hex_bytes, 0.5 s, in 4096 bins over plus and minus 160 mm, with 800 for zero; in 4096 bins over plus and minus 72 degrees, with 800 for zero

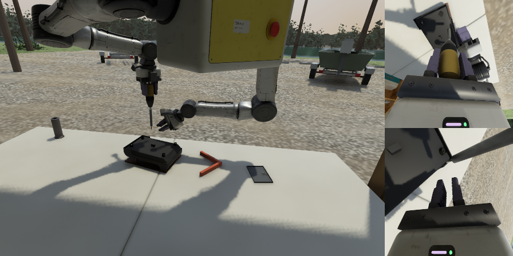R -138 405 929, -77 62 14, -46 -69 56, 16. L -183 225 903, 0 100 0, 79 -1 62, 37. Base. Camera 1287, 1 40 92, 100 -3 0

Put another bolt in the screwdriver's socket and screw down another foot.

8A98CEAE78C170D602E5892F67C983800800800B74800800800
